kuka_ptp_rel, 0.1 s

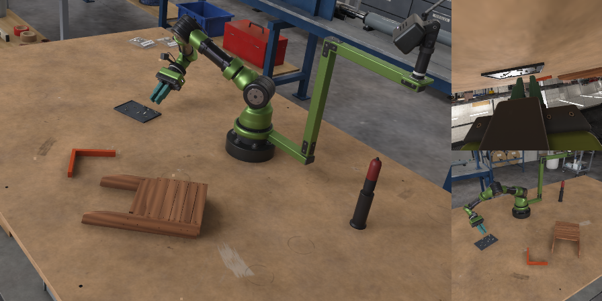R joints 59 60 -51 99 37 126 -23, 128 -391 805, 78 22 -59, -28 96 0, 14. Camera 1159 1131 1696, -59 -63 -51, -77 62 11

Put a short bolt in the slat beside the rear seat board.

PTP_REL {A1 -1.80, A2 -0.05, A3 -0.29, A4 1.01, A5 1.48, A6 -0.63, A7 0.68}
